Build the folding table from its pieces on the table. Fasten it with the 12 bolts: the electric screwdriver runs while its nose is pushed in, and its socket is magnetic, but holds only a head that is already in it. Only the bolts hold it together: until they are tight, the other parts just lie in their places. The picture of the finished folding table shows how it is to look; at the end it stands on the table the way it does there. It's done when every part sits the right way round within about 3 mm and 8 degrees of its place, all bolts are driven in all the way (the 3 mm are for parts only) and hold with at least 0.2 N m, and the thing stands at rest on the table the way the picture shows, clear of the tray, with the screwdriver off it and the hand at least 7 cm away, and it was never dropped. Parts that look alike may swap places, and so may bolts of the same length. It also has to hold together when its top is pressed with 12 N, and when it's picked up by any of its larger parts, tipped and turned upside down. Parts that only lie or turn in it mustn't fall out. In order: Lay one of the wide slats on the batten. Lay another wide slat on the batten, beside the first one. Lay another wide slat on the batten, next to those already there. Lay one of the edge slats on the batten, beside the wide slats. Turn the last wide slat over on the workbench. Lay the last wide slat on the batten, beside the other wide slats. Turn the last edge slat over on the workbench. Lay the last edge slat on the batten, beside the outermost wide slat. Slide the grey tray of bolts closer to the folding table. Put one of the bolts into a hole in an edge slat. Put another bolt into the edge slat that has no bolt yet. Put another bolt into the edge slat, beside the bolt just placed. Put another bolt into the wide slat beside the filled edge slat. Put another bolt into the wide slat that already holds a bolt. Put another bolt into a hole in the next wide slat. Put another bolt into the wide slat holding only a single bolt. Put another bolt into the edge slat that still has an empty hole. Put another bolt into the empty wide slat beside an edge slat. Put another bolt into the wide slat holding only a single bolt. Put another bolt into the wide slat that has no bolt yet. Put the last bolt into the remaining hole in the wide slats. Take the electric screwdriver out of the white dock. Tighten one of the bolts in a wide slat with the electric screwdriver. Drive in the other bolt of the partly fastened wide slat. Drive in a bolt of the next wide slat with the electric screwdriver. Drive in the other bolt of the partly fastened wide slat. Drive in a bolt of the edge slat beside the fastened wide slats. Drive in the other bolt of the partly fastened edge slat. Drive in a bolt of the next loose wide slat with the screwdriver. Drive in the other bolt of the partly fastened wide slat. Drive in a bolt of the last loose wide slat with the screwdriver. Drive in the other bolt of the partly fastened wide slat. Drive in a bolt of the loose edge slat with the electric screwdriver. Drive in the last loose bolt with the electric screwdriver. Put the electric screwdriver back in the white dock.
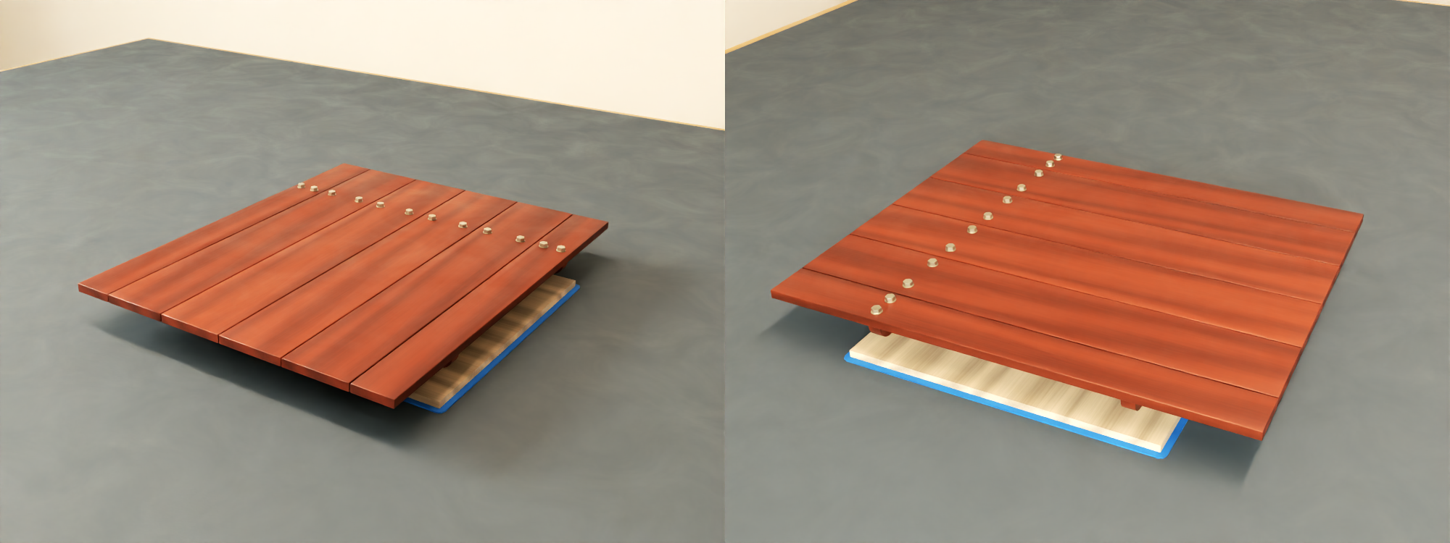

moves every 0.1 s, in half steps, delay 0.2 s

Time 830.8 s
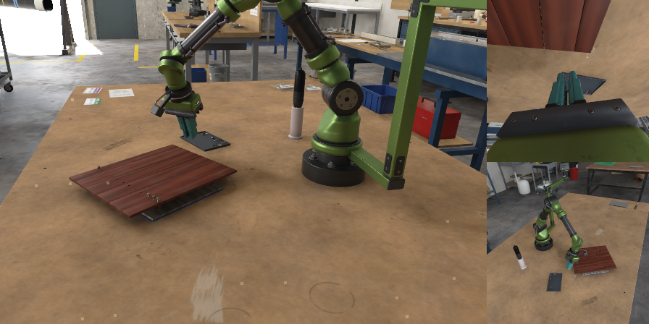C523 R460603530517593533411501545010e511502499

R519512606521530485500
R521514602520528484504
R519518598517526483500
R514522587514522486500
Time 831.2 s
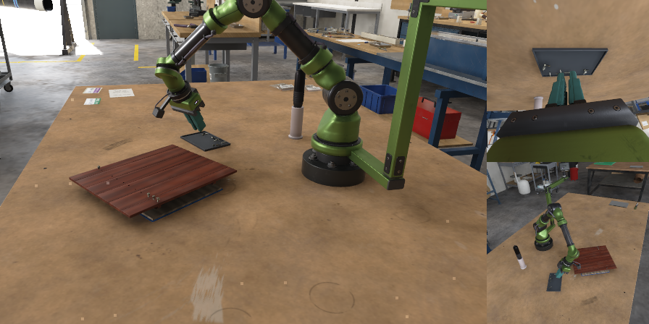C523 R464604551532585541421500562010e502511503

R507526556511514491500
R503526526506506495497e482532520
R502516509
R500504503
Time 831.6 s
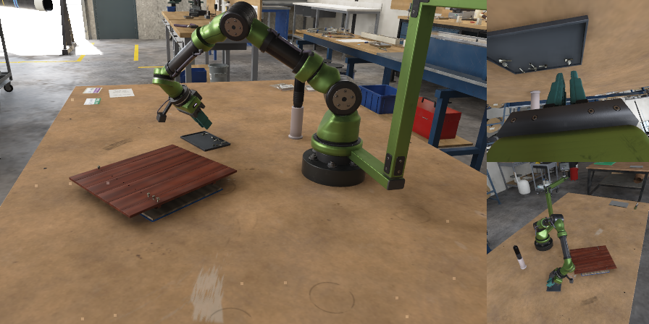C523 R468609571550575543435501576014e493523510

hold
hold
hold
hold
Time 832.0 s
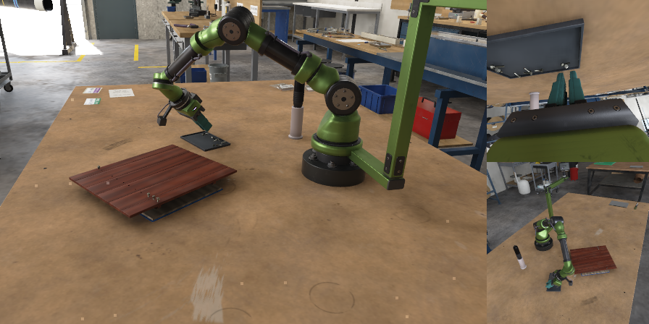C523 R468611572551574543435500576011e492525512

hold
R500500500500502500500
hold
hold
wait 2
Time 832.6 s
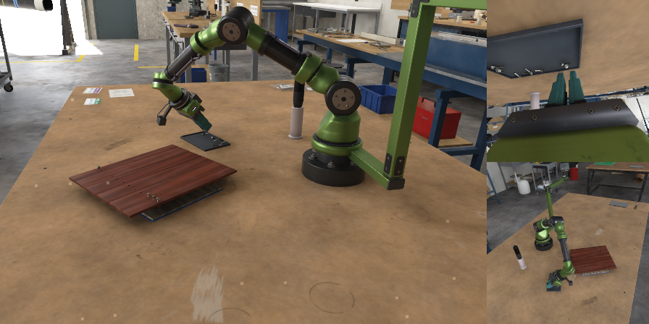C523 R468611572552574543436500577011e492525512

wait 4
R498504501
R496510501
R497514500
R500512500
R500510500
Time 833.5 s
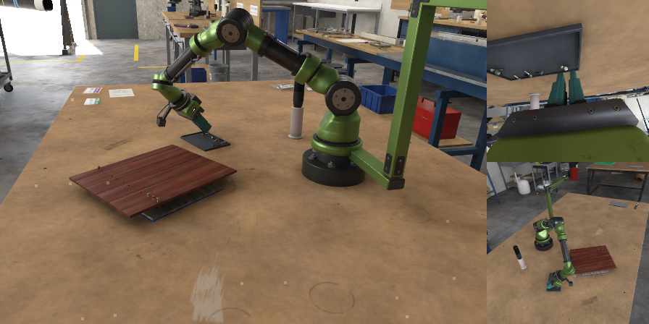C523 R467612572552574543436500577011e491526512

R500510500
hold
R500502500
R500502500500500500489
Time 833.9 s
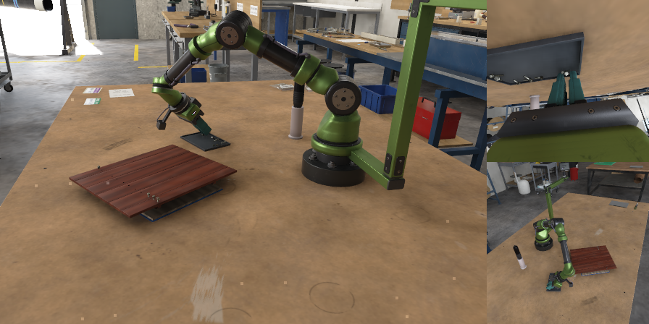C523 R467615572552574543436500577011e491527512

hold
hold
hold
hold
hold
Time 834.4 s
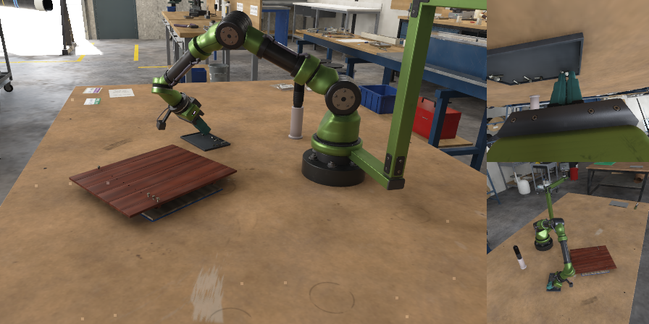C523 R467615572552574543436500577006e491527512

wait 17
R499492493498500501500
R498474481497498503500
R493462457494498508500
R485464425489498515500
R479470406486498517500
R476478398484498518500
